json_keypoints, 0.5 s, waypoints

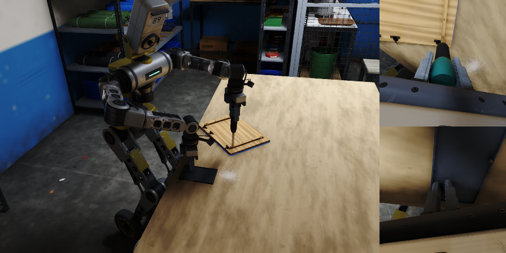R 458 -187 19, 0 0 -100, 67 -74 0, 10. L 532 40 181, -1 0 -100, 83 -56 0, 36. Base. Camera 1148 -1082 888, -53 68 -51, 80 59 -4
{"right": {"points": [458.4, -186.9, 139.1, 448.1, -175.5, 19.1, 468.4, -197.8, 19.0]}, "left": {"points": [532.3, 40.5, 301.2, 554.9, 25.0, 181.1, 508.5, 55.9, 181.3]}, "base": [0.0, 0.0, 0.000]}

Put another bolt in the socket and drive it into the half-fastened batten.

{"right": {"points": [459.2, -187.0, 134.0, 452.5, -179.4, 14.1, 465.9, -194.3, 14.0]}, "left": {"points": [533.1, 40.7, 294.6, 550.8, 27.8, 174.4, 512.7, 53.2, 174.8]}}
